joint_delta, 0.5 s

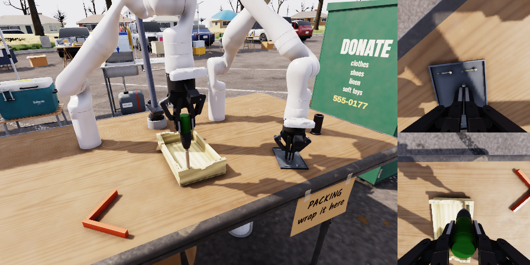R joints 62 48 65 72 -44 85 -3, 526 -27 219, -1 2 -100, 0 -100 -2, 33. L joints 3 47 12 93 -13 41 51, 572 360 28, 0 0 -100, -59 -81 0, 2. Camera 1073 -218 460, -83 35 -43, 41 91 -4

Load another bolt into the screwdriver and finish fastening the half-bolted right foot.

R498506497501499501500468 L500502500500500498500498
